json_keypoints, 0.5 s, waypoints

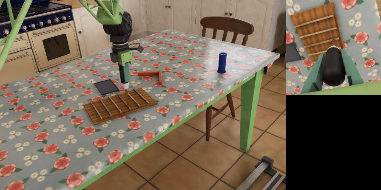R 944 -100 153, 1 -1 -100, -75 -66 0, 36. Base. Camera 28 -458 633, 83 26 -50, 25 -96 -7
{"arm": {"points": [942.8, -99.2, 273.2, 965.2, -82.0, 153.3, 923.1, -118.8, 153.2]}, "base": [0.0, 0.0, 0.000]}

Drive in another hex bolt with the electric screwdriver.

{"arm": {"points": [942.9, -99.0, 268.3, 951.7, -93.8, 148.3, 936.6, -107.0, 148.3]}}
